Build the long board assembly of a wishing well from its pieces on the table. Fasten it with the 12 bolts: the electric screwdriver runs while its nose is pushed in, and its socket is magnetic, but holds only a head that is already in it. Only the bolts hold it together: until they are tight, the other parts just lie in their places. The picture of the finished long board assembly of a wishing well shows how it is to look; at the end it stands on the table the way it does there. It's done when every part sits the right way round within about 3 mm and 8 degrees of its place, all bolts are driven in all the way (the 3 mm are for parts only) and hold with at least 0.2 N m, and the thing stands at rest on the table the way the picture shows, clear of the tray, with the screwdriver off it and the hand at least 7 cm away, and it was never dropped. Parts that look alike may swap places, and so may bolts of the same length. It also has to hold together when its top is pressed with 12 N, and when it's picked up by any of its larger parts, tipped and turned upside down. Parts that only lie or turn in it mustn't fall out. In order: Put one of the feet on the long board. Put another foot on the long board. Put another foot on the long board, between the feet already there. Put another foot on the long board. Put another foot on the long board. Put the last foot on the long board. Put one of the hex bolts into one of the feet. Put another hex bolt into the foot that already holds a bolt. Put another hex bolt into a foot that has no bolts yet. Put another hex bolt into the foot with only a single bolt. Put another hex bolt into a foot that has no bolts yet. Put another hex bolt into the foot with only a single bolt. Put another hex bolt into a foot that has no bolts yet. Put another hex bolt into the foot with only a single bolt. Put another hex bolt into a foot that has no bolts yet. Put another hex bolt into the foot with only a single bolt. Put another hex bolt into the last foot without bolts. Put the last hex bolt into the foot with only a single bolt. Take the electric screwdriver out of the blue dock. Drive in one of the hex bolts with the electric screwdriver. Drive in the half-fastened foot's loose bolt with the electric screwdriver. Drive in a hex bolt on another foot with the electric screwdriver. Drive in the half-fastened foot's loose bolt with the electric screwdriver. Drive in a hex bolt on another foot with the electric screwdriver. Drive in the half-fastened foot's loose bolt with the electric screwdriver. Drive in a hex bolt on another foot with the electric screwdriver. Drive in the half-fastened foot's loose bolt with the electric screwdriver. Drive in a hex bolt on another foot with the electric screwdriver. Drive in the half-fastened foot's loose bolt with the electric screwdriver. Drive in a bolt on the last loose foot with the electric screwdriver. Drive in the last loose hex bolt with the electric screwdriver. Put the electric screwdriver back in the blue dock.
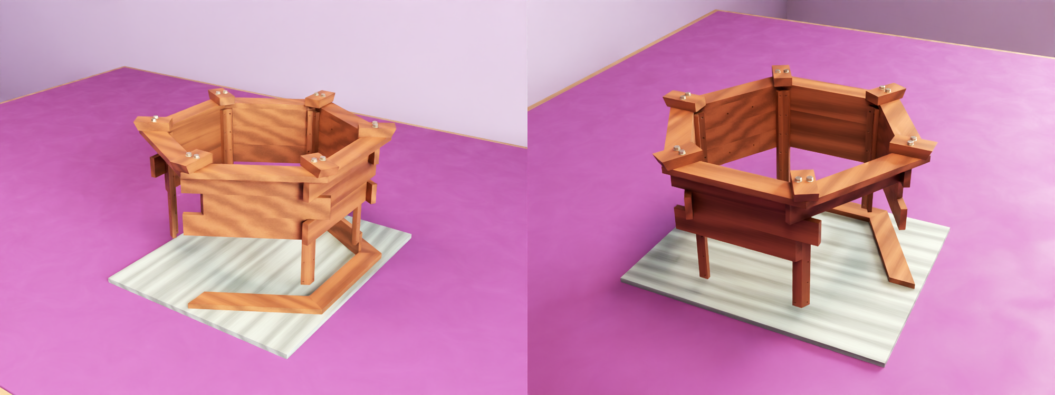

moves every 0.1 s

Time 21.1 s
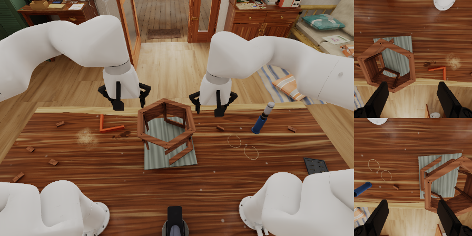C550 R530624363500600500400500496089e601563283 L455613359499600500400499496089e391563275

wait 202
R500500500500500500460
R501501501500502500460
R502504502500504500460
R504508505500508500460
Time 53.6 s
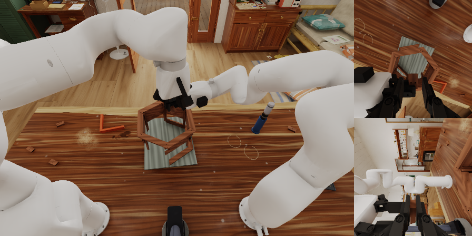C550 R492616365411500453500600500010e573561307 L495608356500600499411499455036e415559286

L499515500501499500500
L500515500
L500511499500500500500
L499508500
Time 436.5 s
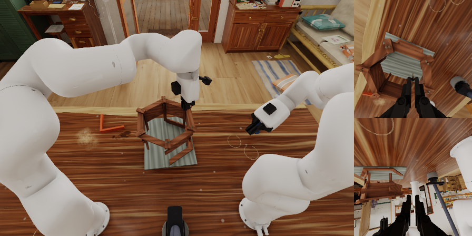C550 R579652358430562465535487407008e584559298 L504628376501600499548499412006e429563300

R544522477503508481500 L460505545500502501500
R544522477503509481500 L462508546500503500500
R543520477502508481500 L464509544
R544520477502508480500e487501476 L465515544501502500500
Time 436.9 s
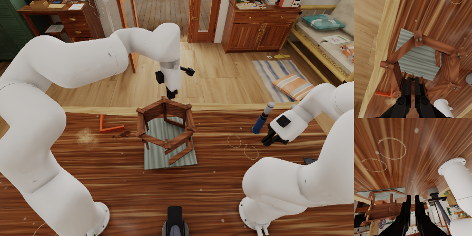C550 R597661349444579475520484403008e581559286 L489631394500600499545499411006e429564306

R544520477503508480500 L466520543501502500500
R543520477503508481500 L474527533500503500500
R543520477503508481500 L481532523
R543521476502508481500 L490526511
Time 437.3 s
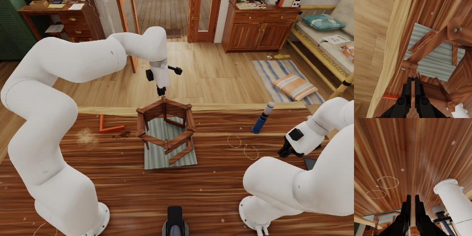C550 R615669340464592484504484401008e576560279 L477641408500600499542499409006e429568313

R543521475502508480500 L496515504
R544520476503508480500 L501504500
R545518478503508480500
R544518480503508481500
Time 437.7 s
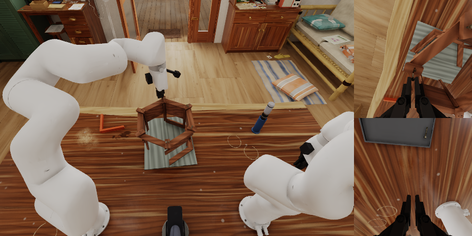C550 R633677330487599490489489401008e573560276 L476645409500600499542499409006e429568314

R545520478502509480500
R542519480502508481500
R538516482502507483500
R528512487502505487500
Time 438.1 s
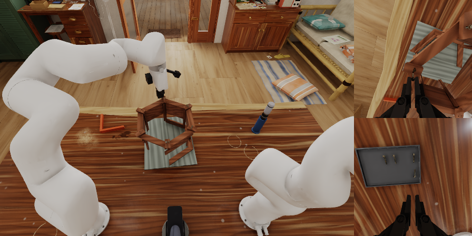C550 R651684322511599493476496403008e576559281 L476645409500600499542499409006e429568314

R519509492501503491500
R508505497
R503502499
hold
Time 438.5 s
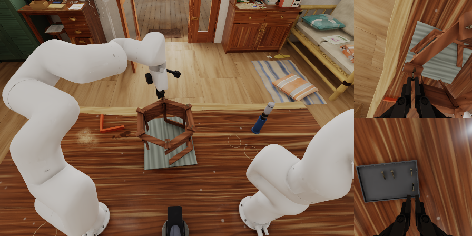C550 R656686320518598494473499404008e579559285 L476645409500600499542499409006e429568314

L500500500500501500500
hold
hold
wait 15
R501501500
